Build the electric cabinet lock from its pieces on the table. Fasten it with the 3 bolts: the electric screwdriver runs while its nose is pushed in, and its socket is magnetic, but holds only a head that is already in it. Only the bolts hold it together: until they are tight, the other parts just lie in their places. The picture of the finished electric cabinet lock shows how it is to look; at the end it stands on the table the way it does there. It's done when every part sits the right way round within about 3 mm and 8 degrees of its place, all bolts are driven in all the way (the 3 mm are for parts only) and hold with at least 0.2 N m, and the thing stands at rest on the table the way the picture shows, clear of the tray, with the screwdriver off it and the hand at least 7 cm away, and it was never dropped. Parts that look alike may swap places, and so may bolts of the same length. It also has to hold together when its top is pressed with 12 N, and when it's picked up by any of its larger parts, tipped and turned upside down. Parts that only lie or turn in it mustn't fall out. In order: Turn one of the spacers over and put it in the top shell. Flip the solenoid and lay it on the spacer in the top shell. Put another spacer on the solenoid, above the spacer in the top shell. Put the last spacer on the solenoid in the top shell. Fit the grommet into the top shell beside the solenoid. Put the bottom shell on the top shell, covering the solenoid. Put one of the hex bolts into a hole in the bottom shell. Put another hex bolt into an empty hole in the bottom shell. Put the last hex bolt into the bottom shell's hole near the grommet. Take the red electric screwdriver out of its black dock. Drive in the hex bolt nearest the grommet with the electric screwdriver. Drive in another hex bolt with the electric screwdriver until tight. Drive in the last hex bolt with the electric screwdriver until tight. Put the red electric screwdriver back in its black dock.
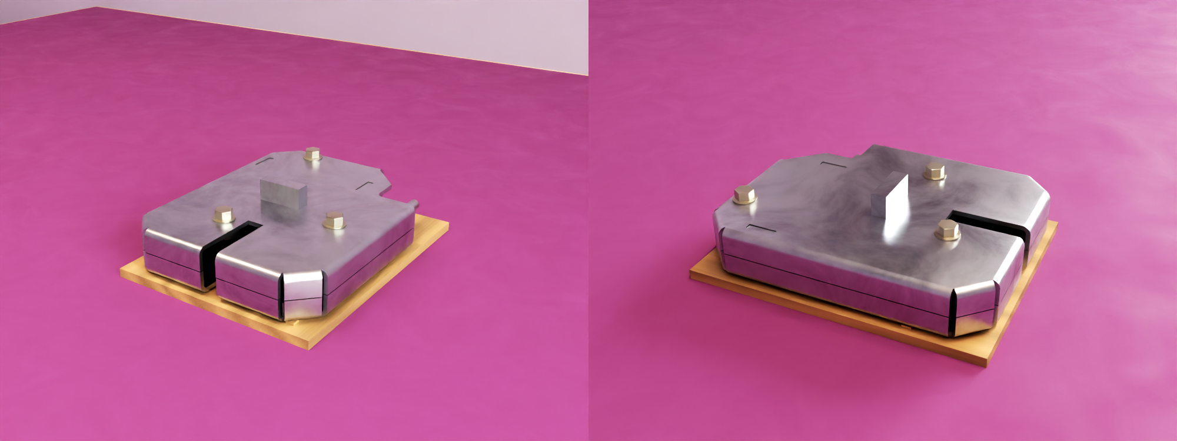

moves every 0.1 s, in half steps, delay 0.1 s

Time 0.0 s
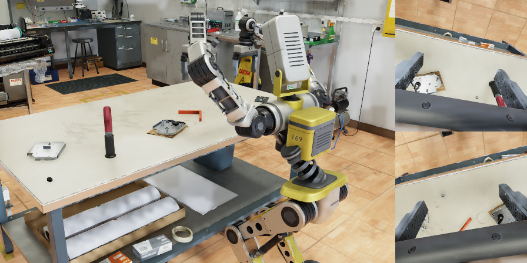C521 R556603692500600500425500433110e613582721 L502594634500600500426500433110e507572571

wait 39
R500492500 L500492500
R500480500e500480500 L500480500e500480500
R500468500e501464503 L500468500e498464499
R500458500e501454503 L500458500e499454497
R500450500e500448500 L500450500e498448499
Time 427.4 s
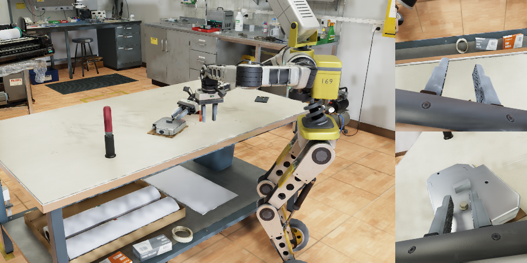C521 R474669727438536430425500566024e575627783 L515645650499600500408499461038e547580586

R501496498
R504486501
R505474507
R503456515
R502444522
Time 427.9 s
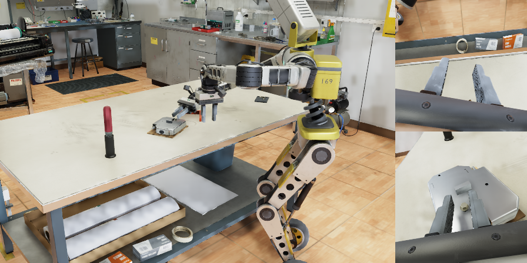C521 R475665728438536430425499566025e576624787 L515645650499600500408499461038e547580586

R501446524
R499458520
R500476510
R500492503
hold
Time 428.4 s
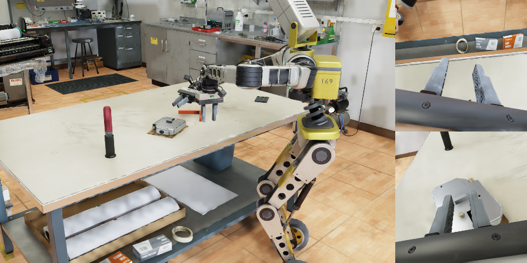C521 R475654733438536430425499566025e577618791 L515645650499600500408499461038e547580586

hold
hold
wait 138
R507500508500502497500
R522502523501506493500
R537504543503510490500
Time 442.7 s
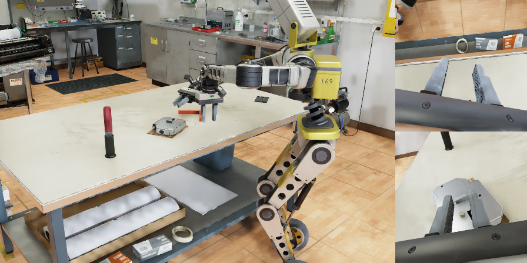C521 R476655734438537431426501567025e579617794 L515645650499600500408499461038e547580586

R554506561505512484500
R563508571505514481500e553444555
R568508575505516481500
R568506575505516481500
R568508575506516479500
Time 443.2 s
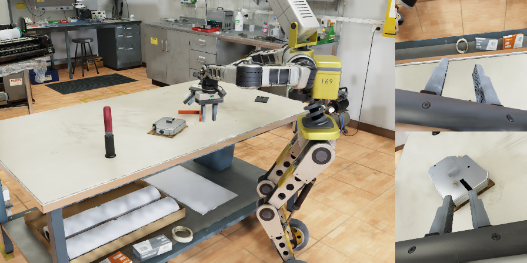C521 R490656750436548440435507576025e590606805 L515645650499600500408500461038e547580586

R568508575505516478500
R567508574503516480500
R567510574505516481500
R567510574506516479500
R567508577506516479500
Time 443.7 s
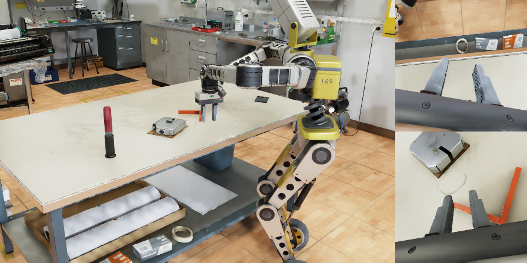C521 R509658771438563453450514585025e607596813 L515645650499600500408499461038e547580586

R568510578506514479500
R571510577505514481500
R572508573503516480500
R572504573505516478500
R572502573506516479500
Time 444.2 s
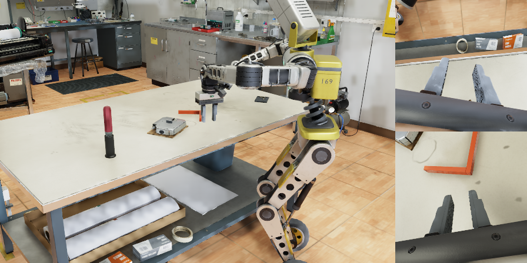C521 R530661794446577467469518593025e628591814 L515645650499600500408499461038e547580586

R572504576505516481500
R572506576505516481500
R572506576506516479500
R572508576506516479500
R572508576505516481500
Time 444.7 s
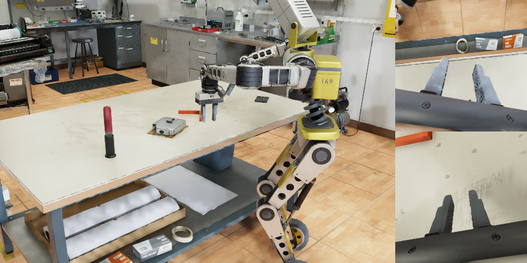C521 R550662814457588479487517598025e641589812 L515645650499600500408499461038e547580586

R572510573505516481500e527500491
R573508572506516479500
R573504572506516479500
R573504572506516479500
R569504573505516478500
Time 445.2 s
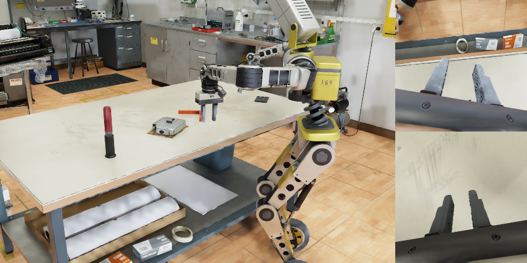C521 R571664834472595489505513599025e647587810 L515645650499600500408499461038e547581586

R568504575505516478500
R569504573505516481500e500504500
R572506573505516481500 Le499492502
R569506573506518479500e489502504
R565508570506516479500
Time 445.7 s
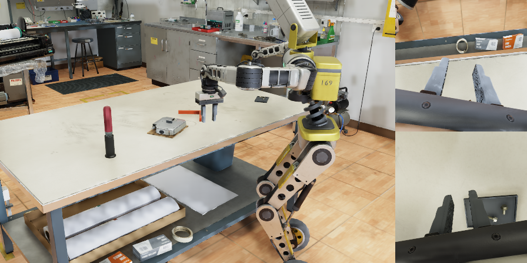C521 R590665855489599496522506597025e645587811 L515645650499600500408499461038e547580586

R558512562505514484500
R548518546504510488500
R527526521503506493500
R509526505
hold
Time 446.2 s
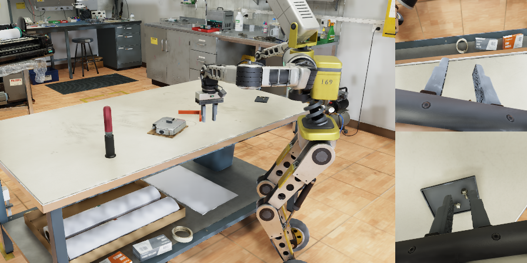C521 R602670866501600500532500595025e641588812 L515645650499600500408499461038e547580586

R500504500
hold
hold
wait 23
R500502500500498500491
R502514501500496500500
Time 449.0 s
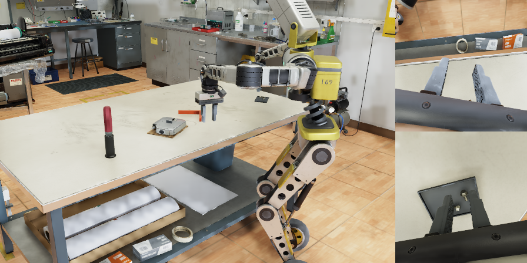C521 R602671866501600500532499595025e641588812 L515645650499600500408499461038e547580586

R503530502500494500500
R502538501500492500500
R499538502500494500500
R500528503500496500500
R500518503
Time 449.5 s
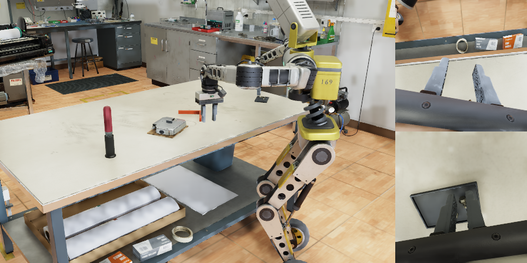C521 R602679867501600500527500596016e636590813 L515645650499600500408499461038e547580586

R502508501
R500504500
hold
R500500500500500500485
hold
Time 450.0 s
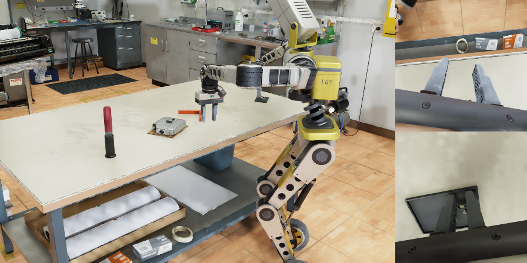C521 R602681867501600500526500597015e635591814 L515645650499600500408499461038e547580586

hold
hold
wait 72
R500488500
R501470498
R500452497
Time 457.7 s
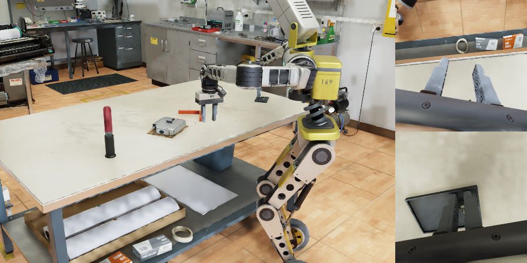C521 R602679867501600500526500597011e637590813 L515645650499600500408499461038e547580586

R495440496
R480446484499498504500
R459462465498494509500
R443480447497490513500e523500493
R433492433496488515500
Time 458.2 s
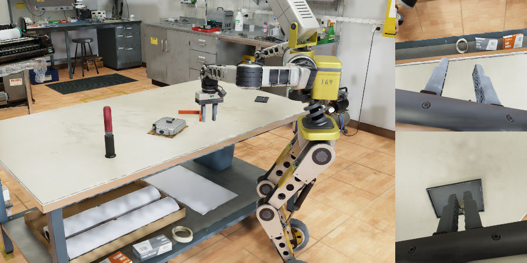C521 R596666861496600500523501597011e645587811 L515645650499600500408499461038e547581586

R427496428496486517500
R427498431496486517500
R427500434496488517500
R426498433495488516500
R427498431495488516500
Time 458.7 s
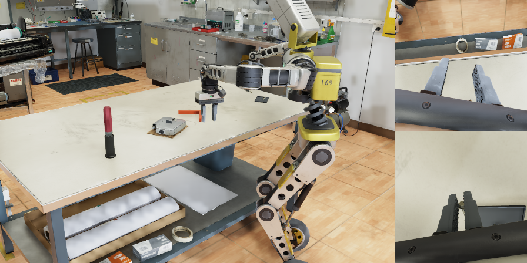C521 R579666845482598496512506599011e646587811 L515645650499600500408499461038e547581586

R430500431496488517500
R430500431496486517500
R428496430496486517500
R428494427497488516500
R431494427497488516500
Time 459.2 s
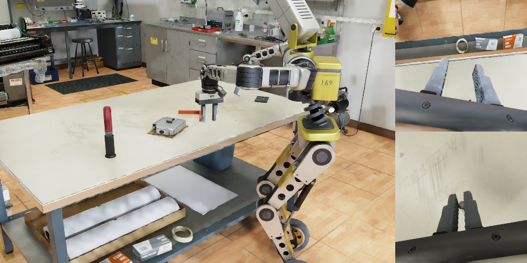C521 R557665824467594489497511599011e639589813 L515645650499600500408499461038e547581586

R432494428496488517500
R433496431496488517500
R433498431496486517500e458504507
R430498431496486517500
R428496430497488516500
